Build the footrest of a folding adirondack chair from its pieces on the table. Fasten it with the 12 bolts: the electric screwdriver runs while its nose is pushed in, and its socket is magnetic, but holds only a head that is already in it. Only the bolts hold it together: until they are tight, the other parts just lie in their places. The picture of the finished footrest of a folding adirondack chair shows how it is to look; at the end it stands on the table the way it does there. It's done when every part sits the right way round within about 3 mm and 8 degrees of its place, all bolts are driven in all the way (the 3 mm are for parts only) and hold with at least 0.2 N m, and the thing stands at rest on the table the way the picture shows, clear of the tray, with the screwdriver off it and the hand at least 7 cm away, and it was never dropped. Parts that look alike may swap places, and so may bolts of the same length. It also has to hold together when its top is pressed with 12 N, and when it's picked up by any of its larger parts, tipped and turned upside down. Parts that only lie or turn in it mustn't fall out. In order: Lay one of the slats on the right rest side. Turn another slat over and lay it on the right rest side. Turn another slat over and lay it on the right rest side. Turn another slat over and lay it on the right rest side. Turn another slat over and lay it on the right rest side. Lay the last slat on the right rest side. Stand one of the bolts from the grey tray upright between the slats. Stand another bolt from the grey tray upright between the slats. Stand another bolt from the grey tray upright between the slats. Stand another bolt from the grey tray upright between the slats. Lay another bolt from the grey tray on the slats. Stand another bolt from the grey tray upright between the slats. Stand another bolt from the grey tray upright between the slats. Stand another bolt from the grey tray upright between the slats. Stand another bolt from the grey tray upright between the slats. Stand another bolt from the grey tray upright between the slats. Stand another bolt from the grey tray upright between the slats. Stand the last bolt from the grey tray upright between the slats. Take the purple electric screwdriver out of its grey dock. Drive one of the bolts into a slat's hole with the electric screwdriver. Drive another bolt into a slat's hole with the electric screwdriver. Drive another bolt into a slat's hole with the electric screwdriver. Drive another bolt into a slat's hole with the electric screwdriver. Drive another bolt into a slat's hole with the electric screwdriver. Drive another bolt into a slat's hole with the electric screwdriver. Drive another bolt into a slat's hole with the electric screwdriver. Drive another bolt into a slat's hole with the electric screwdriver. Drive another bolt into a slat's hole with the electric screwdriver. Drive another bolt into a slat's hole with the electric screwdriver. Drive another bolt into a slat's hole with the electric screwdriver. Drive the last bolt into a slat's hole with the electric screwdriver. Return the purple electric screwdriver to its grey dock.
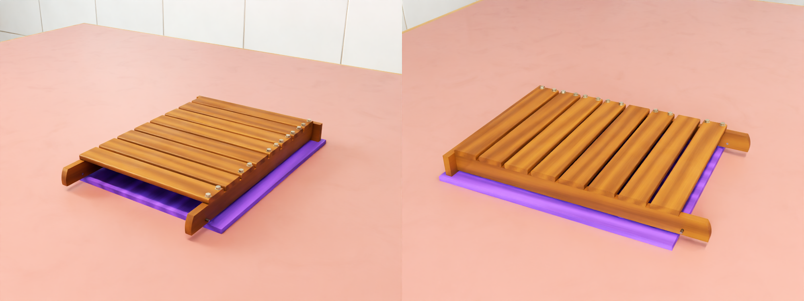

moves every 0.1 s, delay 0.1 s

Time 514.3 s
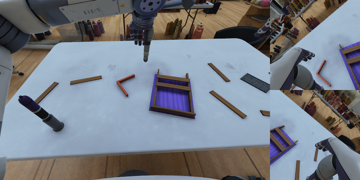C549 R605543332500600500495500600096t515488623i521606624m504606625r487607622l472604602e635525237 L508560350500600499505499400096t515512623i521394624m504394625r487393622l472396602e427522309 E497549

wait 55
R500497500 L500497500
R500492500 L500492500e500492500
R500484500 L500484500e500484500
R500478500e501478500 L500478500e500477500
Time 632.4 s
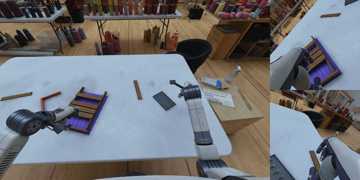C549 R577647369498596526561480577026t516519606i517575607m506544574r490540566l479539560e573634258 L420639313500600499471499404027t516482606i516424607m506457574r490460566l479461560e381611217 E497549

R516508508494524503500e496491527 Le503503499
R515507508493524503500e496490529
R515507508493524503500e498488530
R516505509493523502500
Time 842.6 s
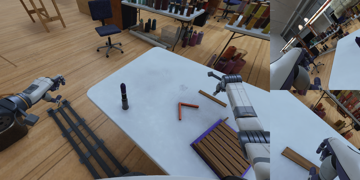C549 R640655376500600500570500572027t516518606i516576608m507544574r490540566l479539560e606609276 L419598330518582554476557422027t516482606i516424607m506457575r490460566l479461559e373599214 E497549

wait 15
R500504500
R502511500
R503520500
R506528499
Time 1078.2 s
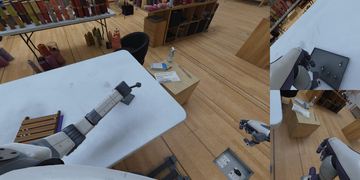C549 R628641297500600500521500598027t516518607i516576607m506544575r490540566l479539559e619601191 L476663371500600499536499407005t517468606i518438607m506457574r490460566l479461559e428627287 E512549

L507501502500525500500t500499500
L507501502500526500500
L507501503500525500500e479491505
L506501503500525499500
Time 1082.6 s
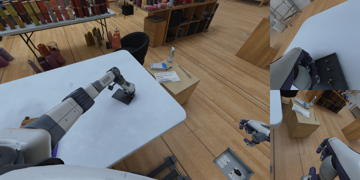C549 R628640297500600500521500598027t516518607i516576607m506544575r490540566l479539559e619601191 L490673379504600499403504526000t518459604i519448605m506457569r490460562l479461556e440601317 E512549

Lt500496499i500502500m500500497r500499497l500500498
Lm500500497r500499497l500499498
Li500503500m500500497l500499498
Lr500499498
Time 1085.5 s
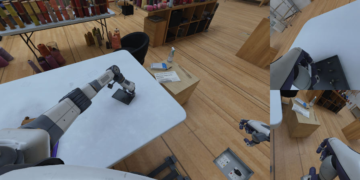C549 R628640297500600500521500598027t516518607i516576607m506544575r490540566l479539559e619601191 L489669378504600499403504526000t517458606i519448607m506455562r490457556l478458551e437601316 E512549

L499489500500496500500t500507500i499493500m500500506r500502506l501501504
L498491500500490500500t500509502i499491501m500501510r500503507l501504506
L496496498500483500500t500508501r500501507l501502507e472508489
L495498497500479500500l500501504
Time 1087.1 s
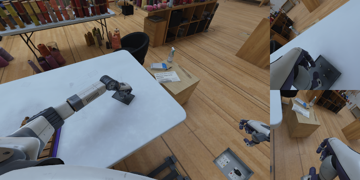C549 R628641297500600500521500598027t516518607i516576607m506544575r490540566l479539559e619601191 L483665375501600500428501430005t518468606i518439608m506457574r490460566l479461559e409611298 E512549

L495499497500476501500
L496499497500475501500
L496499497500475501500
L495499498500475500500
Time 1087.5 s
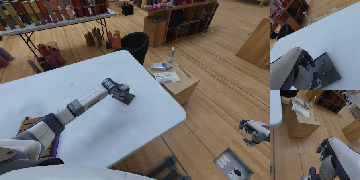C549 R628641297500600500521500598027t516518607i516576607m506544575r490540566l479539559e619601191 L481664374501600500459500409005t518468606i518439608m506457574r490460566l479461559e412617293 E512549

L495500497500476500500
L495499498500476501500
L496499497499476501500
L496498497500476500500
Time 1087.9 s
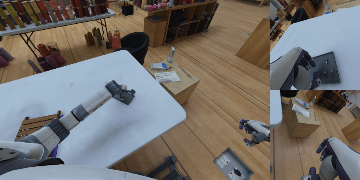C549 R628641297500600500521500598027t516518607i516576607m506544575r490540566l479539559e619601191 L479664373501600500491500400005t518468606i518439608m506457574r490460566l479461559e417621290 E512549

L495499497500476500500e516508498
L495500497500475501500
L495499498499475501500
L496499497499476501500
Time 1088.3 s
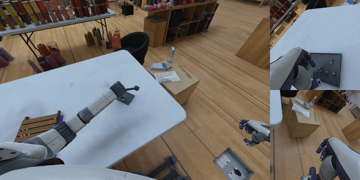C549 R628640297500600500521500598027t516518607i516576607m506544575r490540566l479539559e619601191 L477663372501600500525500403005t518468606i518439608m506457574r490460566l479461559e424625289 E512549

L495499497500476500500
L495499497500476500500
L495499497500476501500
L496499498500476501500e520500505
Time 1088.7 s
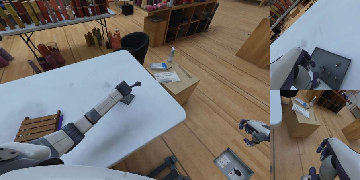C549 R628640297500600500521500598027t516518607i516576607m506544575r490540566l479539559e619601191 L475663370501600500551499414005t518468606i518439608m506457574r490460566l479461559e430626288 E512549

L495499498500476501500
L495499497500478500500
L496499497500481500500
L497500498500485500500
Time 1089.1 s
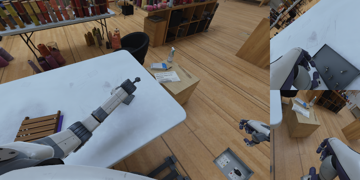C549 R628641297500600500521500598027t516518607i516576607m506544575r490540566l479539559e619601191 L473662369501600500576499435005t518468606i518439608m506457574r490460566l479461559e438626290 E512549

L498500499500489500500
L498500499499492500500
L499499499499495500500
L499500500
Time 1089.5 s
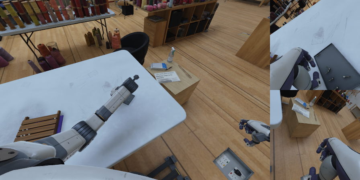C549 R628641297500600500521500598027t516518607i516576607m506544575r490540566l479539559e619601191 L472662369501600500586499450005t518468606i518439608m506457574r490460566l479461559e443626291 E512549

L500500500500499501500
L500500501
hold
hold
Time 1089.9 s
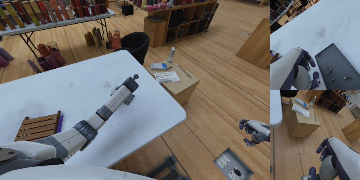C549 R628641297500600500521500598027t516518607i516576607m506544575r490540566l479539559e619601191 L472662369500600499587500451005t518468606i518439608m506457574r490460566l479461559e443626291 E512549

L500500500
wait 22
Lt500503500i499496500
L504500500499500497500t500506500i499493500
L510501500497500494500t500503500i500497500
L516501500495500491500t499511501i499488500
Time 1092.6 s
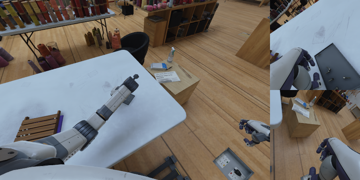C549 R628641297500600500521500598027t516518607i516576607m506544575r490540566l479539559e619601191 L473662369504600498587495451012t518472606i517433608m506457574r490460566l479461559e444626291 E512549

L520502500494500489500t499506501i500497500
L518503500494500490500t498512503i498487504
L514504500496500492500t498507504i499495503
L508506500498500496500t498509506i498489507
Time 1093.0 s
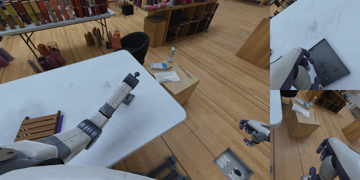C549 R628641297500600500521500598027t516518607i516576607m506544575r490540566l479539559e619601191 L480663369516598491586482452027t516482609i516424611m506457574r490460566l479461559e448625292 E512549

L504509500499500498500t499507506
L501510500t499505504
L500510500
L500508502t500501500
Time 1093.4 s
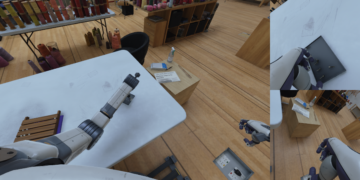C549 R628641297500600500521500598027t516518607i516576607m506544575r490540566l479539559e619601191 L482666369519598490585479452040t514491615i515415616m506457574r490460566l479461559e449625292 E512549

L502504504
L504501507
L504500507
L504499508
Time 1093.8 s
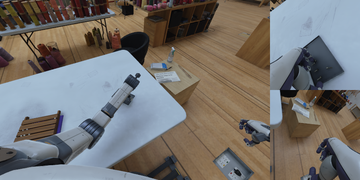C549 R628641297500600500521500598027t516518607i516576607m506544575r490540566l479539559e619601191 L483668371518598490585479452040t515491615i515415616m506457574r490460566l479461559e451624293 E512549

L504499507
L505500507t500499500
L504500508
L504499507
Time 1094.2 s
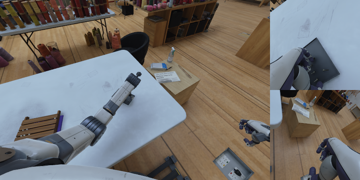C549 R628641297500600500521500598027t516518607i516576607m506544575r490540566l479539559e619601191 L485668373518598490585479452040t515491615i515415616m506457574r490460566l479461559e453623295 E512549

L503498505
L502495502
L499492500
L498493498
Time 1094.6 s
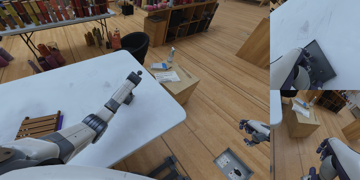C549 R628641297500600500521500598027t516518607i516576607m506544575r490540566l479539559e619601191 L485666375518598490585479452039t515490615i515415616m506457574r490460566l479461559e454622297 E512549

L499495498e495500502
hold
hold
hold
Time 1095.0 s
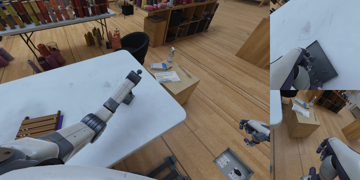C549 R628640297500600500521500598027t516518607i516576607m506544575r490540566l479539559e619601191 L485665374518598490585479452039t515490615i515415616m506457574r490460566l479461559e453621297 E512549

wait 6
L499499499t501496494i501505493
L496499498500500501500t500497500i500504500
L493498497501500503500t501494499i501506499m500500497r500500497l500500498
L489498495503500505500t500490498i501509498
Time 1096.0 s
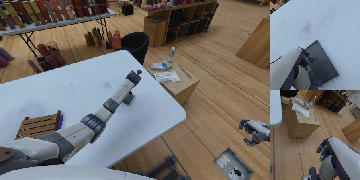C549 R628640297500600500521500598027t516518607i516576607m506544575r490540566l479539559e619601191 L484665374518598490585480452034t515487613i515419614m506457574r490460566l479461559e452622297 E512549

L485497493504500506500t500492497i501508497m500500497r500500497l501500497
L482497493504500507500t500493497i501507497m500500497r500500497
L481497493504500507500t500499499i500501499m500500497r500500497l501499498
L481497493504500507500t502493494i502507493m500500497r500500497l500500498
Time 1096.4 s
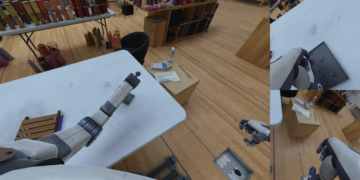C549 R628640297500600500521500598027t516518607i516576607m506544575r490540566l479539559e619601191 L478663372509599495587489451020t515478610i517429611m506457570r490460562l479461556e448624294 E512549

L483497493503500506500t502492494i502507494m500500497r500500497l500500498
L488497495502500504500t502490494i502509495m500500497l500500498
L493498496501500503500t501494498m500500497r500499497l500499498
L496499498501500502500t500495499i500504500m500500497l500499498
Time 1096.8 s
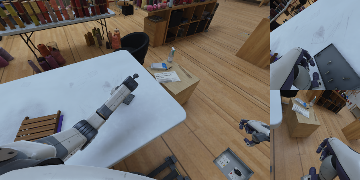C549 R628640297500600500521500598027t516518607i516576607m506544575r490540566l479539559e619601191 L472662369502600499587497451006t518468604i519438604m506457566r490460559l479460553e443626292 E512549

Lt500496500i500503500m500499498
Lt500496499i500504500r499499499l500499499
Lt501495499i501505500m500499499l500499499
Lt500504503i499497504m500500505r500500504l500501503
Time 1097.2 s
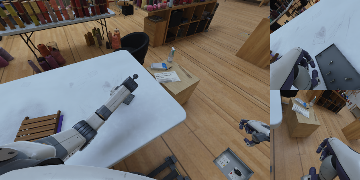C549 R628640297500600500521500598027t516518607i516576607m506544575r490540566l479539559e619601191 L471662369501600500587499451000t518462603i519443604m506456563r490458557l478459551e442626291 E512549

L500500500m500501511r500501509l501502508
hold
Lm500501504
Lm500500502r500500502l500500501
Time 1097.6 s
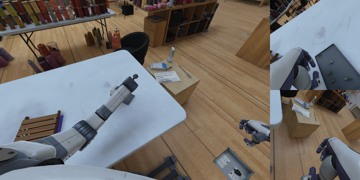C549 R628640297500600500521500598027t516518607i516576607m506544575r490540566l479539559e619601191 L471662369501600499587499451004t518467606i518439608m507457574r490459566l479461559e442626291 E512549

Lt500501500
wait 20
Lt500499500
L501502504500500501500
L502505510i500501499
L504509517501501501500t500499500i500502499m500499500
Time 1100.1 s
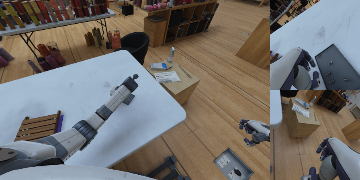C549 R628640297500600500521500598027t516518607i516576607m506544575r490540566l479539559e619601191 L471663370500600499587500451004t518467606i518439608m507457574r490460566l479461559e443626291 E512549

L506512522501502502500t500496498i501505498m500500498r500500498l500500498
L506513521502502502500t500495498i501505498m500500497r500500497
L505511516t501495498i501505498m500500497r500500497l501500497
L503511509t500502502i500498502m500500502r500500502l500500502
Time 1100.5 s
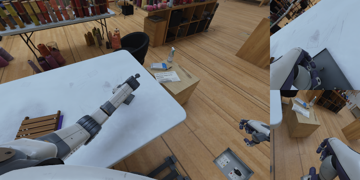C549 R628640297500600500521500598027t516518607i516576607m506544575r490540566l479539559e619601191 L473668378498600501586502449000t518462604i519444606m507457571r490460563l479461557e448622296 E512549

L502511505i499496502m500500502r500500502l500500502
L500511502r500500502
L500509500m500500501l500500501
L500507500
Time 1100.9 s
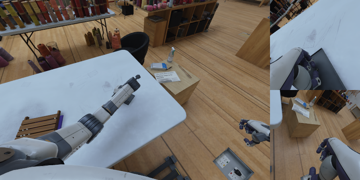C549 R628640297500600500521500598027t516518607i516576607m506544575r490540566l479539559e619601191 L474672380498600501586502449002t518466607i518440608m507457574r490460566l479461559e449622297 E512549

L500505500
L500503500
hold
Lt500499500i500501500
Lt500498499i500502499
L500502500t501496498i501504498m500500498r500500499l500500498
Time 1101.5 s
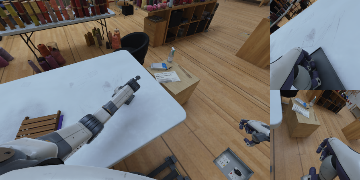C549 R628640297500600500521500598027t516518607i516576607m506544575r490540566l479539559e619601191 L474673380498600502586502449002t517465606i518440608m507457574r490460566l479461560e450622297 E512549

Lt501494497i501505497m500500497r500500497
Li501504498m500500497l501500497
Lt500497499m500500497r500500497
Lt500498500i500502500m500500497r500500497l501499497
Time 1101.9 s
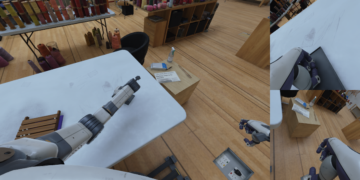C549 R628640297500600500521500598027t516518607i516576607m506544575r490540566l479539559e619601191 L474673380498600501586502449000t518460604i519445605m507457571r490460563l479461557e450622296 E512549

L500501500m500500497
Lt500498500i500503500m500500497r500500497l500500498
Lt500497499m500500497r500499497l500500498
Lm500500497l500500498
